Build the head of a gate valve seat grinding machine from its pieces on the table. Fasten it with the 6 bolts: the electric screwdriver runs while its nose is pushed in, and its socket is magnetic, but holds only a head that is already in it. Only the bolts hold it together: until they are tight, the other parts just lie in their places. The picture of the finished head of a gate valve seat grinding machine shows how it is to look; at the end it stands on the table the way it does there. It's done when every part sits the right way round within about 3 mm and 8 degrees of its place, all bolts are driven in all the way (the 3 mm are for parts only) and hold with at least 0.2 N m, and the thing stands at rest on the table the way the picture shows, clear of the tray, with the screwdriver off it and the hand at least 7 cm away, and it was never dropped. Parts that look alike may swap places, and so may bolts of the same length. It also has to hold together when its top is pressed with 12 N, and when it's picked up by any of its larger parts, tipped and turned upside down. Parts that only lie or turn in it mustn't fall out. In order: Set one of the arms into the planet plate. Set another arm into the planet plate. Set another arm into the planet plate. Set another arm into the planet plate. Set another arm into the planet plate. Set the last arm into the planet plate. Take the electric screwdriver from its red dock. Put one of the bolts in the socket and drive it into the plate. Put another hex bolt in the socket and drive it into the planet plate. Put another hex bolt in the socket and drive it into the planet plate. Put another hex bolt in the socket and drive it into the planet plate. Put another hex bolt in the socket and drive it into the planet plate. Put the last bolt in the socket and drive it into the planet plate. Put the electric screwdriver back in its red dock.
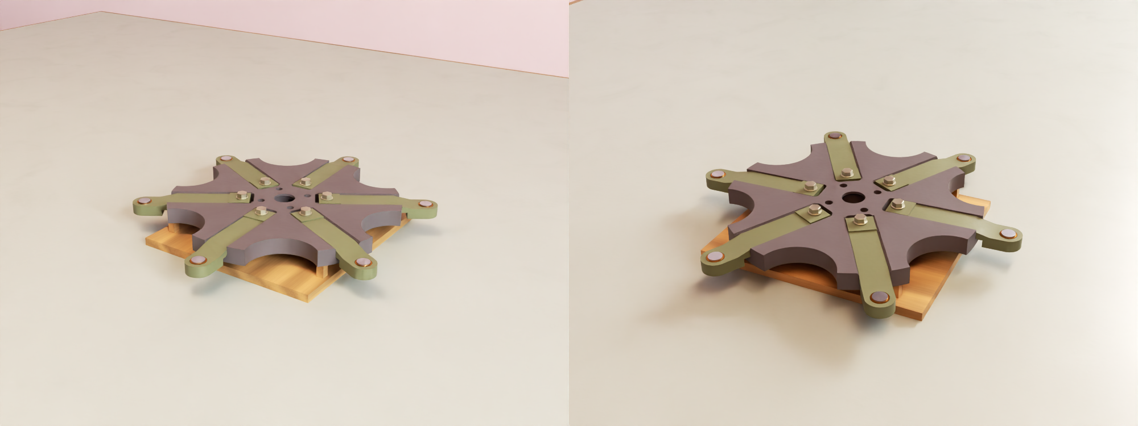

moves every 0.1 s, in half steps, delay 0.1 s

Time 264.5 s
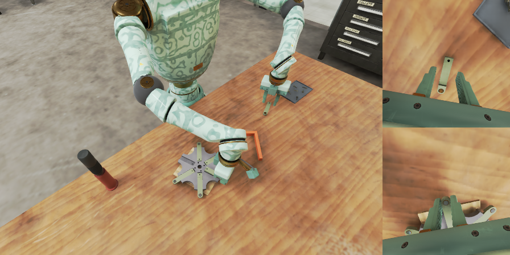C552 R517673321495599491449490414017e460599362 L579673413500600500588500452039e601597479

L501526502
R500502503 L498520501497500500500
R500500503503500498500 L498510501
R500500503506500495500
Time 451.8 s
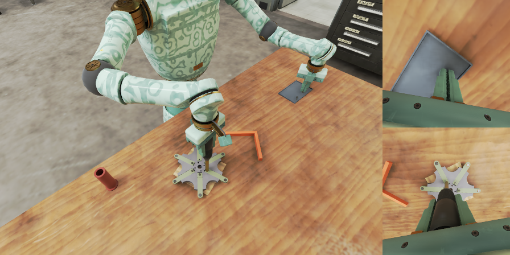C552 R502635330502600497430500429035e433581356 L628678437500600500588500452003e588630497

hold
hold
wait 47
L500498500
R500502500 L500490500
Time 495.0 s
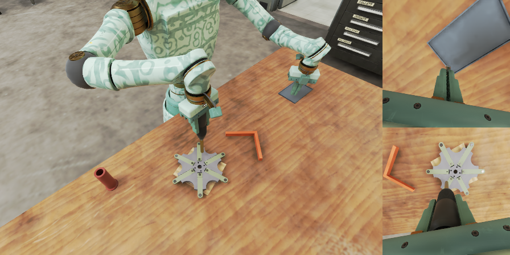C552 R500625347503600498425501434035e426574357 L606668421490599497598510482003e590625491

R559448578500520500500 L421476462506446541500
R559450578500522500500 L420478460509446541500
R560452575500520500500 L421480459513446543500
R557456575500520500500 L423480458515448544500
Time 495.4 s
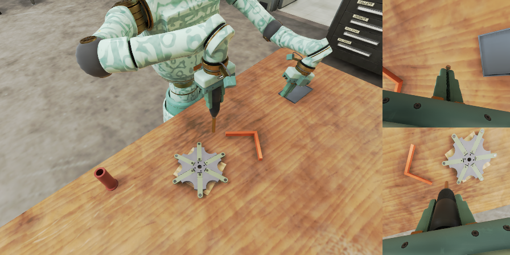C552 R512614363502600497416500446035e439564356 L590662413464593492591537521003e589624485

R548468564500516500500 L423480458518450544500e482506476
R536480548499512498500 L423482461523452543500
R520492530500508497500 L421484462527454545500
R508500514502504499500 L423484461529456545500
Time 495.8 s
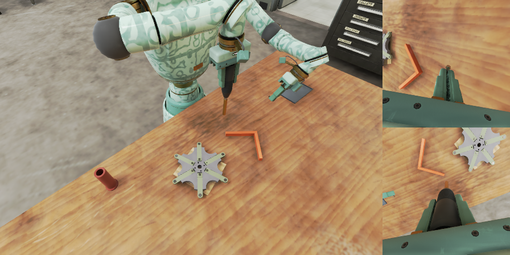C552 R522608377501600497410499456035e452555359 L573658404440579486560555558003e586624480

R502504506 L423484461532460546500
L423486461533464547500
L424486460536466548500e463514471
L425486461539470548500
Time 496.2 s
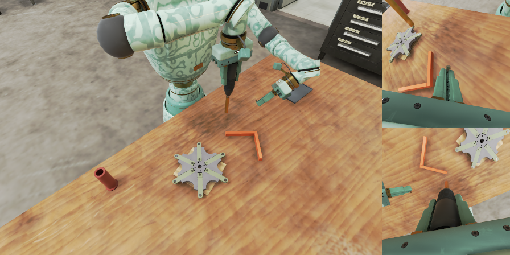C552 R524609379501600497409500458035e454555360 L556655395421559482519551584003e581626475

L425488461541474547500
L425490461541478547500
L429492463537482542500
L436496468532486536500
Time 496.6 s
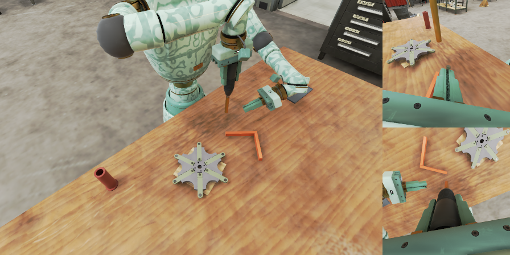C552 R524609379501600497409500458035e454555360 L540653386408533479487524596003e572628467

L445498477525490526500
L455500484516494515500
L470502490508498507500
L482502496
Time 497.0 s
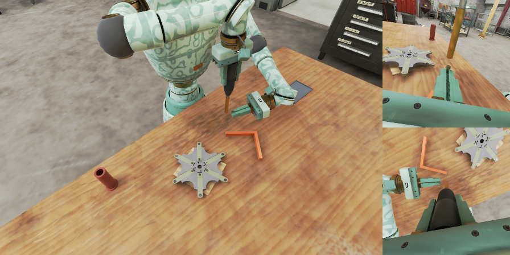C552 R524609379501600497409500458035e453555360 L528652380404518477476501597003e565628462

L493500500
hold
L498500501
hold
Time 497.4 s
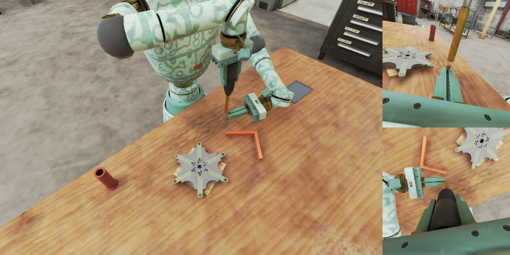C552 R524609379501600497409500458035e453555360 L526652379404517477476500597003e564629462

hold
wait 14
L496498501
L490498500
L486498501
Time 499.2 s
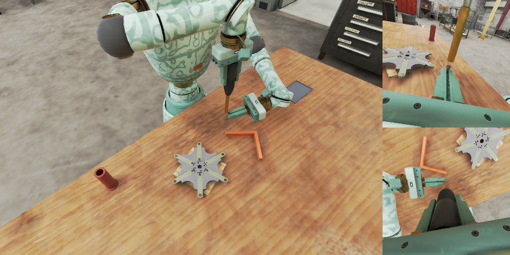C552 R524609379501600497409500458035e453555360 L525653379404517477476500597003e563629461

L484496502
L490494500
L497492500
L500490500
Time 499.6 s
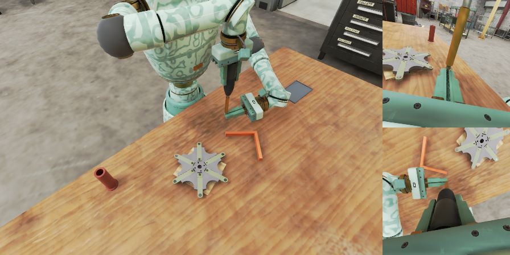C552 R524609379501600497409500458035e453555360 L523652379404517477476500597003e563630462

L500488503
L500488503
L500486500
L500484500
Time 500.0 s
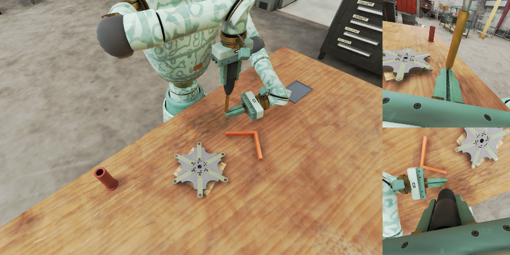C552 R524608379501600498409500458035e453555360 L523650379404518477476499597003e563630463

L498484501
L498484501
L500488500
hold
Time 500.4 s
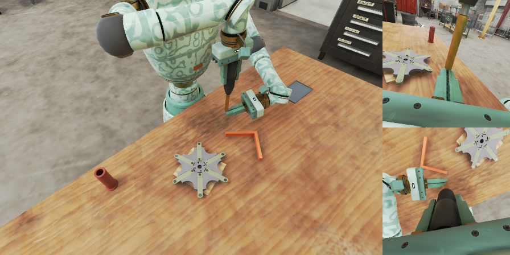C552 R524608379502600497409500458035e453555360 L523648379404518477477500597003e564630463

L500494500
L498500501
R498504501 L498504501
L498504501
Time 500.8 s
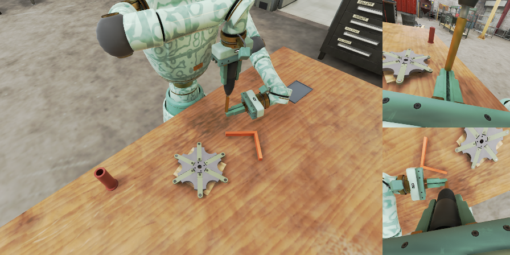C552 R524608379501600497409500458035e453555360 L523649379404518477477500597003e564630463

L501500502
hold
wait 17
L498498501498500501500
hold
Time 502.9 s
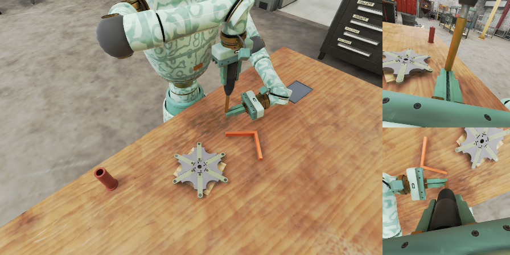C552 R524608379502600497409500458035e453555360 L523649379404518477476500597003e564630463

hold
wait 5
L501498502500500500514
L500498500500500500512
L498500501
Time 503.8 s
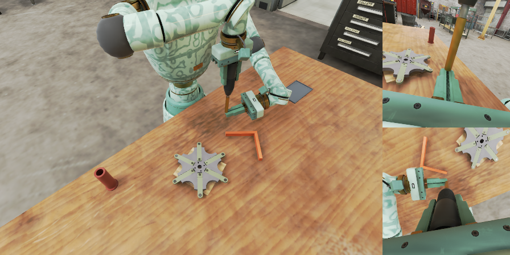C552 R524608379502600497409500458035e453555360 L523649379404517477477500597011e563630462

hold
hold
L505500504
L514500505
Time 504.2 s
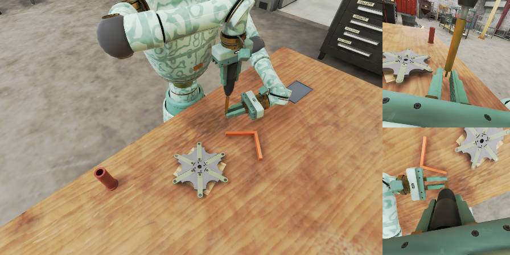C552 R524609379501600497409500458035e453555360 L523649379404517477477500597015e563630462

R494498492 L525498506
R487502480 L534496509
R478508461 L537496509
R469512443 L536496511
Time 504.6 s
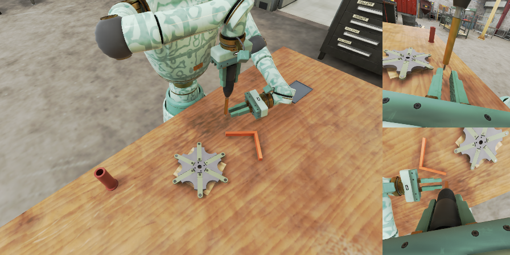C552 R523609376501600497409500458035e452556359 L528649380404517477476500597015e566629463

R460518427 L527498509
R454524417 L516498505
R451526412 L508498501
R452528413e451540495
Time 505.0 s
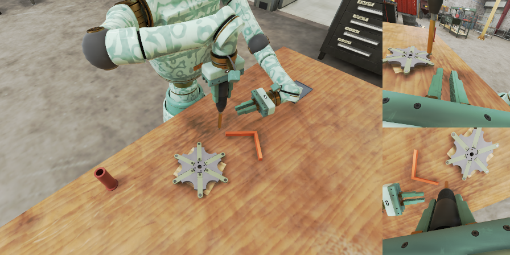C552 R515614361502600498409500458035e442562357 L534649382404517477476500597015e569628464

R454528419 L500498503
R458528429
R469528446
R479528466
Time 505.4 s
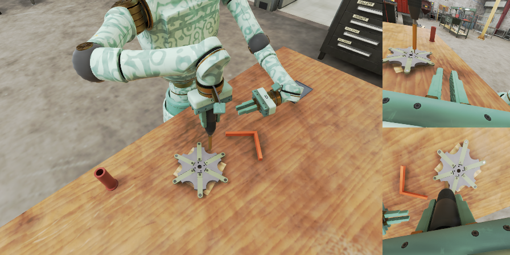C552 R505621343501600498409500458035e433569356 L535649382404517477476500597015e569627464

R491524484
R498518497
R501512502
R501506502
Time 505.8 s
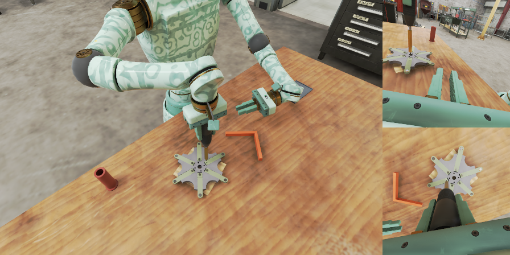C552 R502627338501600497409500458035e431573356 L535649382404517477477500597015e569627464

R498502501
hold
R500496503
hold
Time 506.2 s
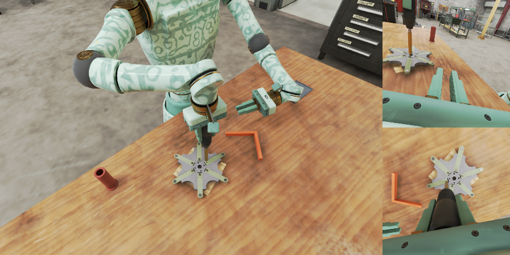C552 R502628338501600497409500458035e431574356 L535649382404517477477500597015e569627464

hold
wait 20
R500498500
R500502500
R502506499
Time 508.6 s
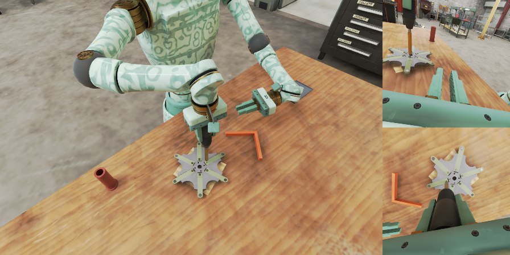C552 R502629338501600497409500458035e431574356 L535649382404517477477500597015e569627464

R503504500
R501502502
R498500501
R498496501
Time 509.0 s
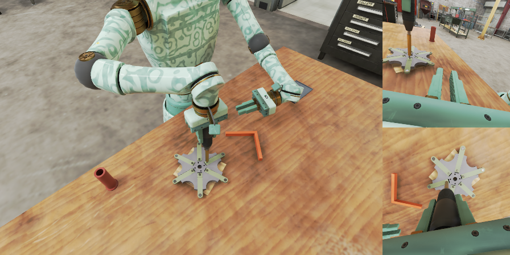C552 R503630338501600497409500458035e431575356 L535649382404517477477500597015e569627464

hold
hold
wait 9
R498494501
hold
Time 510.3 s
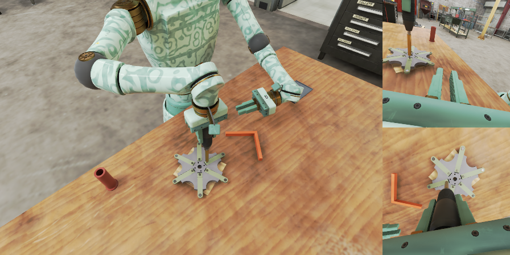C552 R503630338501600497409500458035e431575356 L535649382404517477477500597015e569627464

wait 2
R500498503
R500500503
R498502501
hold
